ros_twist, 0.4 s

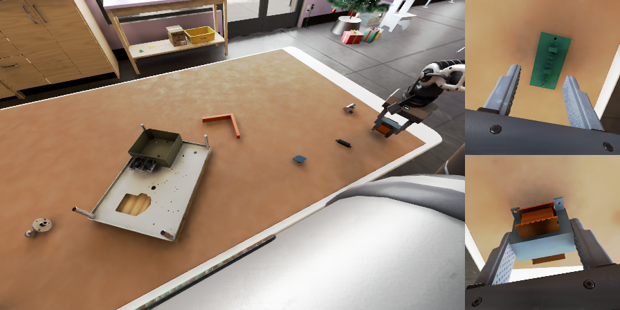R 261 -736 815, 4 -21 -98, 98 20 0, 61. L 242 689 803, 0 0 -100, -99 11 0, 49. Base. Head -25 54. Camera 106 -32 1233, 53 -25 -81, -42 -91 0

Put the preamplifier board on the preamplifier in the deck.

right_twist: {linear: {x: 0.000, y: 0.000, z: 0.000}, angular: {x: 0.00, y: 0.00, z: 0.00}}
right_gripper: {position: 0.047}
left_twist: {linear: {x: -0.014, y: 0.006, z: -0.050}, angular: {x: 0.02, y: 0.00, z: 0.00}}
left_gripper: {position: 0.037}
cmd_vel: {linear: {x: 0.000, y: 0.000}, angular: {z: 0.000}}
head: {pan: 0.00, tilt: 0.00}
